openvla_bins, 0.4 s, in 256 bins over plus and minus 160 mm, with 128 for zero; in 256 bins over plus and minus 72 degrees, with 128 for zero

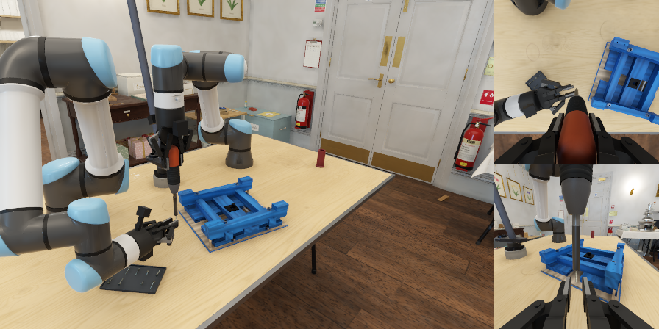R -230 178 903, 46 -22 86, 89 21 -42, 16. L -208 -14 856, -4 92 38, 68 -26 69, 36. Camera 624, 4 -92 -38

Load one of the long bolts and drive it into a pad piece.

112 138 107 98 118 135 30 152 107 122 128 128 128 3
